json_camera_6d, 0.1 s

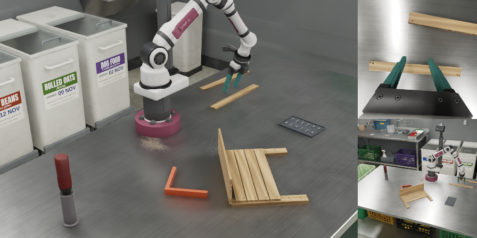R 218 -135 2261, -23 73 64, 69 -34 63, 60. Camera 952, -3 -89 -45
{"arm": {"position": [0.218, -0.135, 2.261], "rotation": [-0.684, -0.591, 0.428, 0.693, -0.343, 0.634], "gripper": 0.060}}

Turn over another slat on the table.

{"arm": {"position": [0.218, -0.131, 2.263], "rotation": [-0.684, -0.591, 0.428, 0.693, -0.343, 0.634], "gripper": 0.060}}
